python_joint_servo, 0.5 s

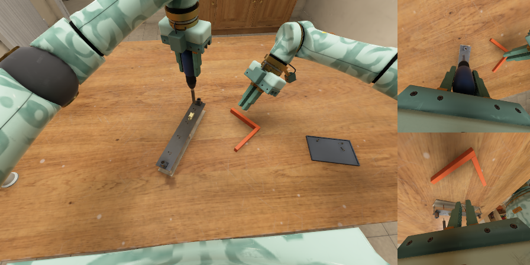R joints 89 43 -86 79 -94 97 74, 524 -183 112, -28 49 -83, -93 -35 11, 11. L joints 93 1 -64 66 121 -134 77, 571 -16 222, 3 -6 -100, -54 -84 4, 37. Torso joints 254. Base. Camera 172 -6 515, 54 -5 -84, -8 -100 0
right.servo_j([1.548, 0.746, -1.498, 1.385, -1.633, 1.693, 1.290])
right.gripper.move(0.011)
left.servo_j([1.626, 0.015, -1.113, 1.149, 2.113, -2.347, 1.339])
left.gripper.move(0.037)
torso.move(0.254)
base.move(0.000, 0.000, 0.000)

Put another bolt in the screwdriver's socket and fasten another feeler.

right.servo_j([1.563, 1.034, -1.562, 1.598, -1.786, 1.679, 1.414])
left.servo_j([1.635, -0.055, -1.152, 1.022, 2.091, -2.351, 1.347])
left.gripper.move(0.027)
